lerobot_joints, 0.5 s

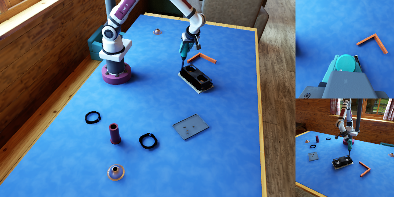R joints -7 30 99 6 75 -148, 357 143 159, -22 37 -90, 87 49 0, 33. Camera 486 -901 814, -22 67 -71, 95 31 0
{"j1.pos": -7.2, "j2.pos": 30.4, "j3.pos": 99.3, "j4.pos": 5.6, "j5.pos": 74.6, "j6.pos": -147.9, "grip.pos": 42}

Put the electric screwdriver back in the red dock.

{"j1.pos": -7.3, "j2.pos": 30.2, "j3.pos": 99.6, "j4.pos": 5.9, "j5.pos": 74.6, "j6.pos": -148.1, "grip.pos": 0}
